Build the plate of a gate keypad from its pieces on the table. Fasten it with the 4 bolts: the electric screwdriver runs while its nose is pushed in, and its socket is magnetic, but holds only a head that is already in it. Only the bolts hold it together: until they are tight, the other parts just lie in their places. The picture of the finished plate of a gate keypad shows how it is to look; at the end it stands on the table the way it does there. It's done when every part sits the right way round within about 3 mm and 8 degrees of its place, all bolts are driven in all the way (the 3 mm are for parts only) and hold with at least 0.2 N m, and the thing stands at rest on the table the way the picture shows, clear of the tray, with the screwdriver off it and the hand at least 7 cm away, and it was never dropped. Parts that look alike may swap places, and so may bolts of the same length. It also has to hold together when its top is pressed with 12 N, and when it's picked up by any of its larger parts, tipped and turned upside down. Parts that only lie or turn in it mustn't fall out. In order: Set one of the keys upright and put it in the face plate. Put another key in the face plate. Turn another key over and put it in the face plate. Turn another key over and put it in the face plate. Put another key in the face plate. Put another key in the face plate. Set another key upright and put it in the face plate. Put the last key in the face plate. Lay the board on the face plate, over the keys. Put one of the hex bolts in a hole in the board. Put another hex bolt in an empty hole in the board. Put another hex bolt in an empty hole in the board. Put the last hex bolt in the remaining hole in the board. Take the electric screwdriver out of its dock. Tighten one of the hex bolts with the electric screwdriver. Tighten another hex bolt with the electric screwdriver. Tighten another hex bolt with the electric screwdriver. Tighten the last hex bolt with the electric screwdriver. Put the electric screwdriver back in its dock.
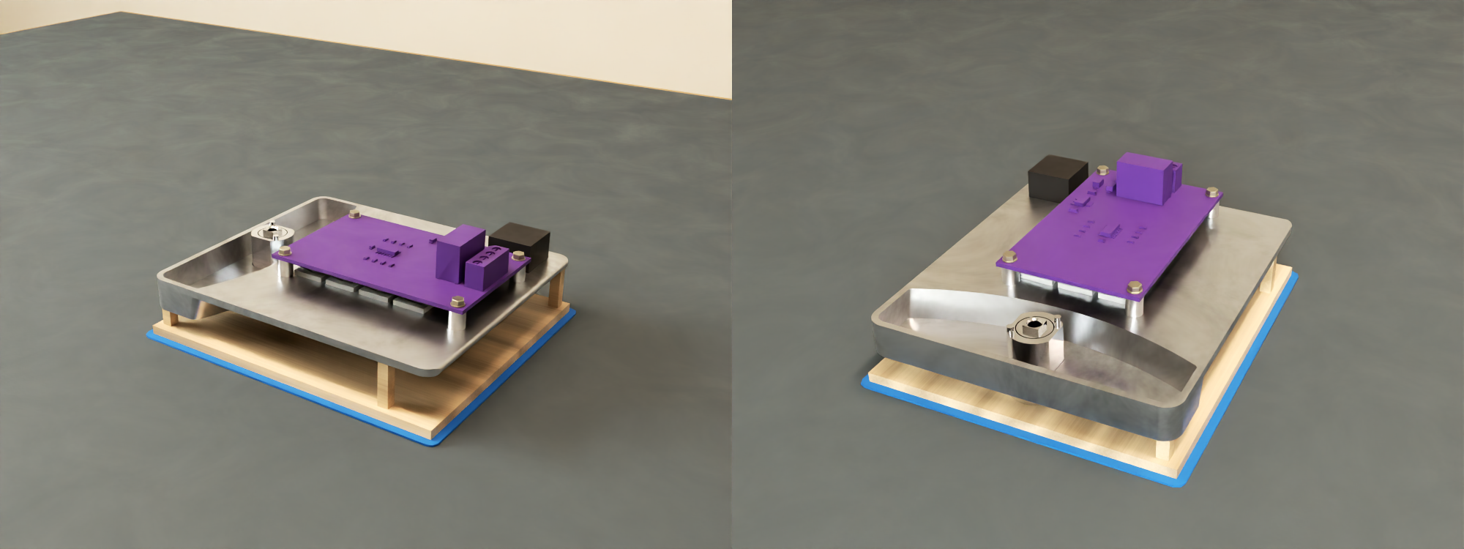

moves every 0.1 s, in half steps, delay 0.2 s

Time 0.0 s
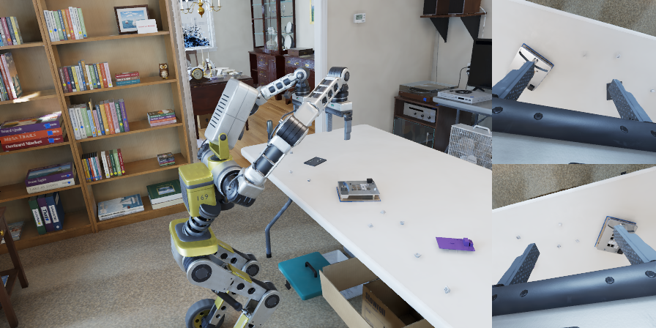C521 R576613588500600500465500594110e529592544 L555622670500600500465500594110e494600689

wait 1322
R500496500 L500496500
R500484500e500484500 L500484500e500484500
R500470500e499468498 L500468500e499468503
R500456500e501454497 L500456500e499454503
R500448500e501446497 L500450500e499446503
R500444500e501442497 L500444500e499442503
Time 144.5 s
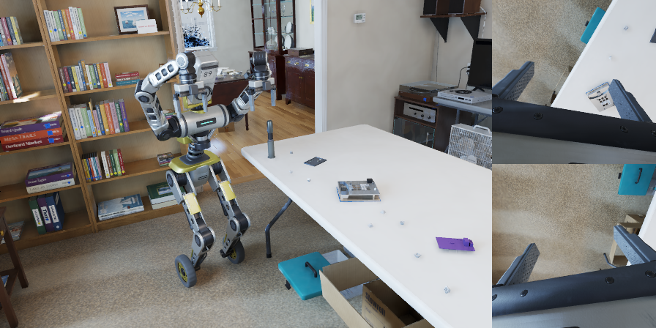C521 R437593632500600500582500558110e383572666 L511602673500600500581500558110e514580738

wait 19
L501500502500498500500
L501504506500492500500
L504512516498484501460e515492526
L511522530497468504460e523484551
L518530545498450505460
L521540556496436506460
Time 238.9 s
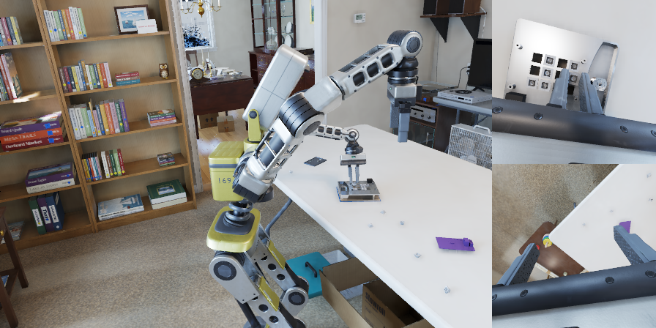C521 R589579479501600500519500598110e527558467 L609691645497589454401502510017e541627678

L500516500500502500500
L500510500
hold
L500502500
hold
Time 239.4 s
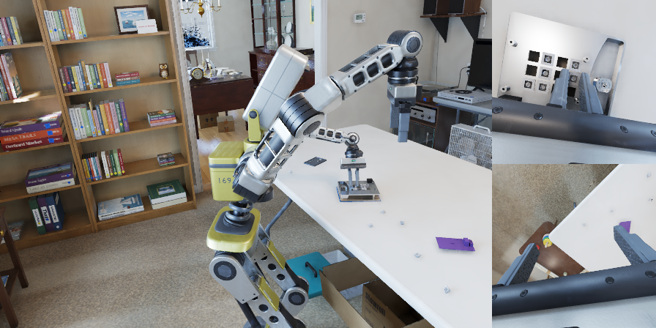C521 R589579479501600500519500598110e527558467 L609695645496589454401502511017e542629678

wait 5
L500502500500500500515
L500502500500500500504
hold
hold
hold
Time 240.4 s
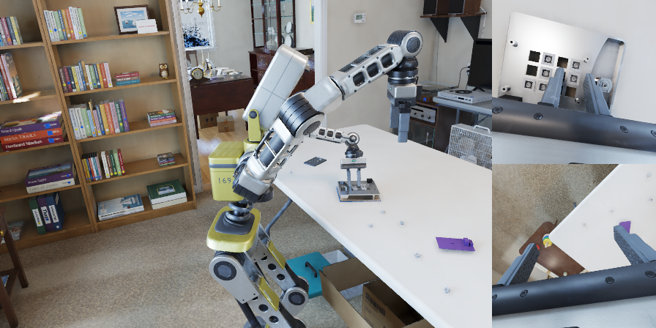C521 R589579479501600500519500598110e527558467 L609695645496589454401501511021e542629678

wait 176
L500496500
L500486500
L500470500
L502460495500496500500
L509462478499488498500
L516468461499480498509
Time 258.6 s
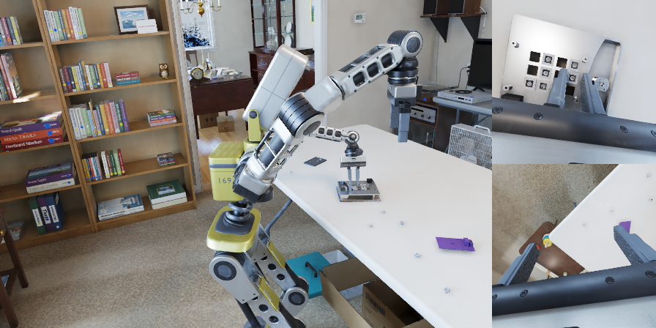C521 R589579479501600500519500598110e527558467 L609692645496589454401501511021e541627678

L523484439496472497500
L530500422494462496500
L534508411491458496500
L537510408491456496500
L537510408489456496500e524522486
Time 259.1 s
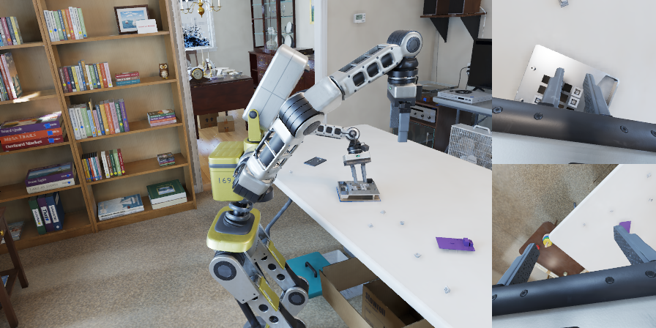C521 R589579479501600500519500598110e527558467 L614686632508588452401503489030e541626678

L537512408487456496500
L536516415485458496500
L531520424485464496500
L524522445487474497500
L516524465490484498500
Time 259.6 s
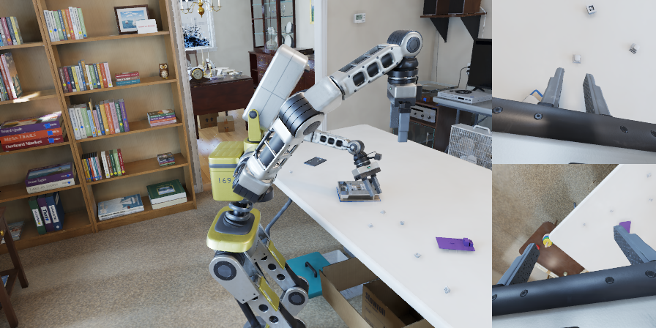C521 R589579479501600500519500598110e527558467 L624689607531581451413503450030e548634674

L507520483496490500500
L502516495
L500508500
hold
hold
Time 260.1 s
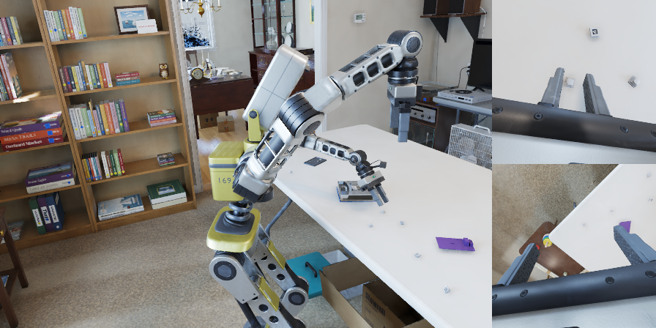C521 R589579479501600500519500598110e527558467 L628695598539578451422500438030e551640670

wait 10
L500502500
hold
hold
hold
hold
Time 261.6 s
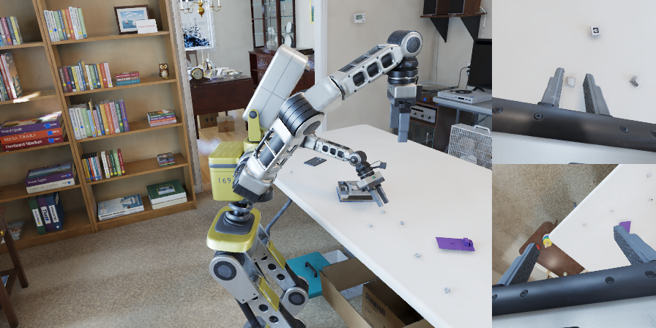C521 R589579479501600500519500598110e527558467 L628695598539578451422500438030e551640670

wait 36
L500504500
L501514502
L499526503500502500500
L498530501
L498526501
L499518503
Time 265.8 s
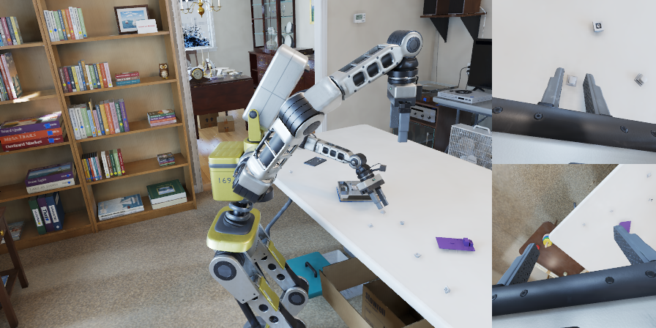C521 R589579479501600500519500598110e527558467 L628699599539578450421500438030e551641670

L500510500
hold
hold
L500500500500500500482
hold
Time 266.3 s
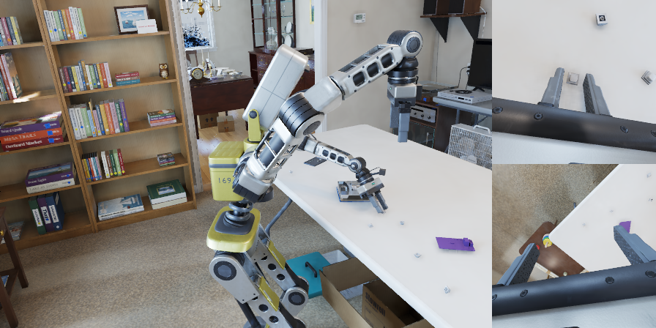C521 R589579479501600500519500598110e527558467 L628703599539578450421500439030e551643669

hold
L500500500500500500496
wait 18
L500496500
L500490500504502498500
L500486500512508492500
L500486500522514487500
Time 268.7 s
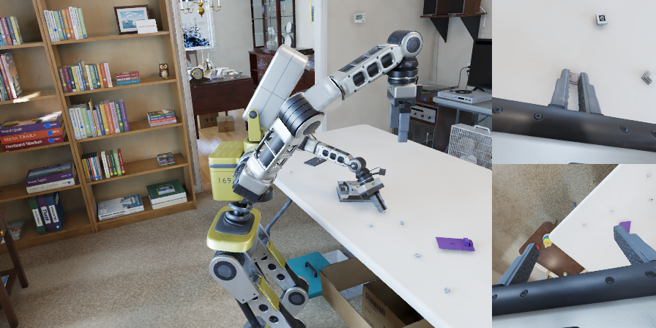C521 R589579479501600500519500598110e527558467 L628702599539578450421500439014e551643669

L499490498536524482500
L498492496549534478500
L496496497558540478500
L497498499561542479500
L497500499563544482500
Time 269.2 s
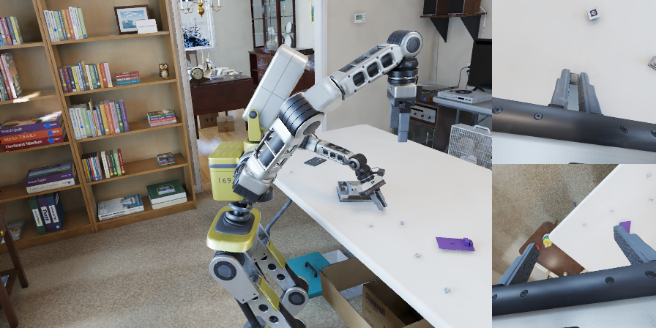C521 R589579479501600500519500598110e527558467 L627699598543584468412530463014e555642667

L497500499564544486500
L497500499564544490500
L497502499565544492500e540498464
L496504497565544496500
L495504498565544501500
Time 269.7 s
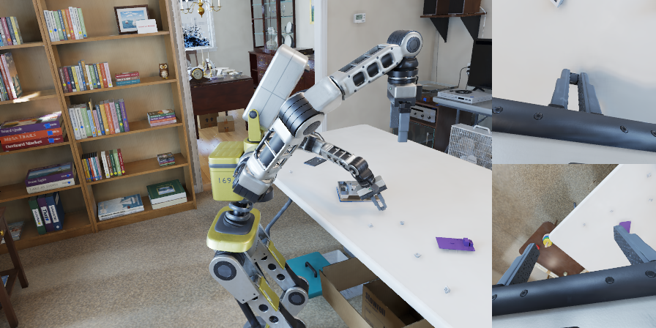C521 R589579479501600500519500598110e527558467 L626699598548588498414548519014e562643660

L496504500565540505500
L497504499562536507500
L496506497549528509500
L497508499535520507500
L498510501520512504500
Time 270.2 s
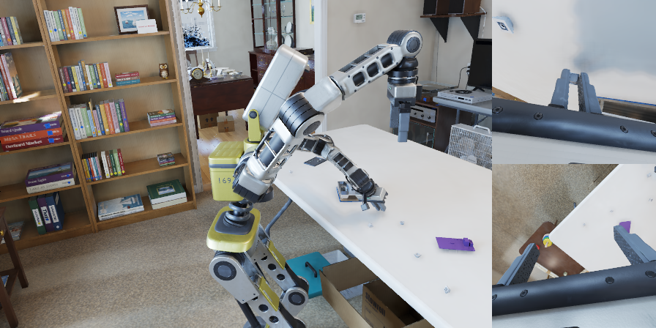C521 R589579479501600500519500598110e527558467 L625700598553579530434517573014e573643648

L498510501508504503500
L500508500
L500506500
L500504500
L500502500500500500516
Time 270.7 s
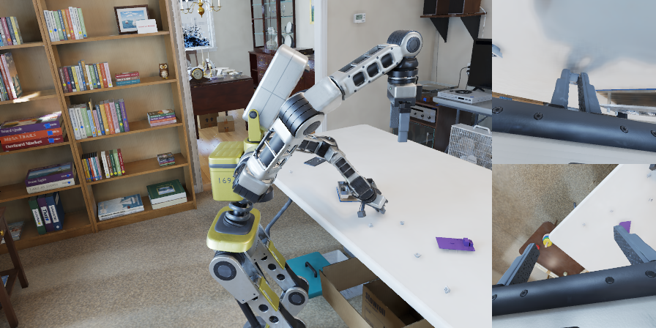C521 R589579479501600500519500598110e527558467 L625702598554575539441501581014e575644643

hold
hold
hold
hold
hold
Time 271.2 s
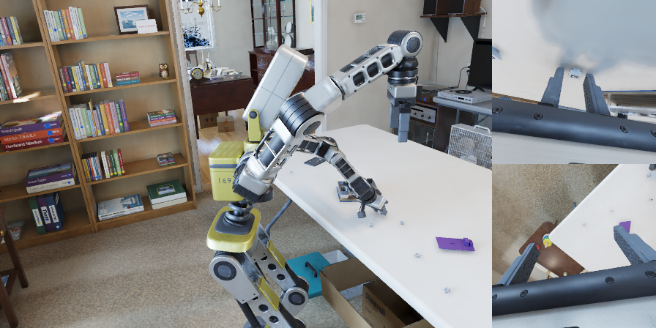C521 R589579479501600500519500598110e527558467 L625703598553575539441501581030e575644643

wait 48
L500494500
L500486500
L500474500498500501500
L500460500497500504500
L500456500492500511500
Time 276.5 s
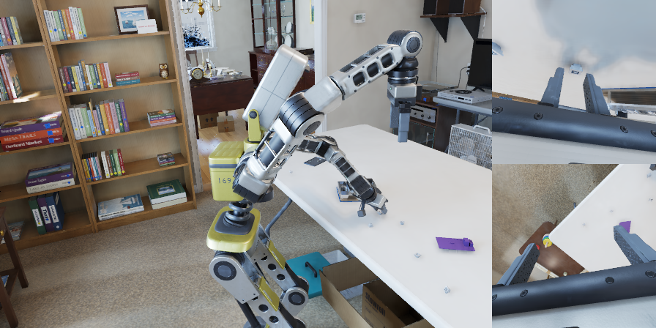C521 R589579479501600500519500598110e527558467 L625701598553575539441501581030e575643644

L500462500486500521500
L499472498477500534500
L495486498468500547500
L494494496462500550500
L495500494462500548500
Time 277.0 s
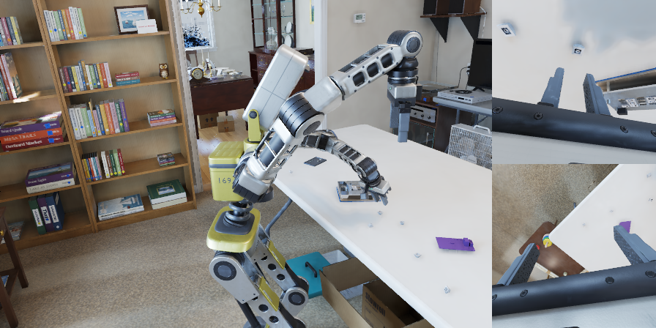C521 R589579479501600500519500598110e527558467 L625691598536589527441500581030e575637648

L496508496470500539500
L496516497480500528500
L496520497487500515500
L499518498
L500512500501500502500
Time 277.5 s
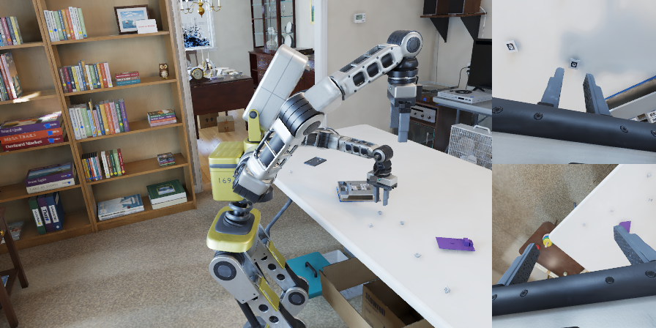C521 R589579479501600500519500598110e527558467 L624693597501600501441500581030e574636650

hold
hold
hold
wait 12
L501506502
L504516503
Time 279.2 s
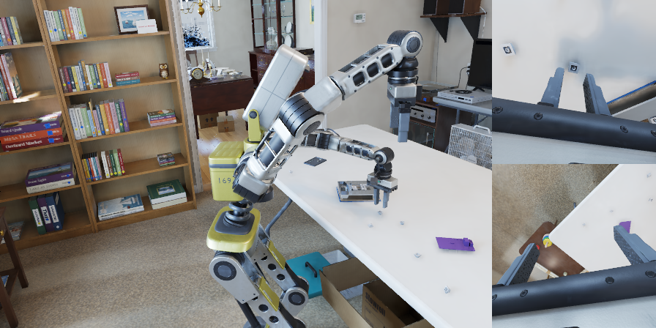C521 R589579479501600500519500598110e527558467 L623695597500600500441500581030e574637649

L504526503
L504532503
L503528501
L501518502
L500510500
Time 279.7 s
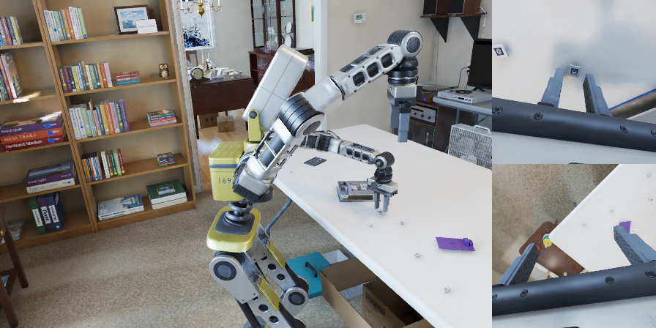C521 R589579479501600500519500598110e527558467 L624701597500600500441500581030e574639649

hold
hold
L500500500500500500484
hold
hold
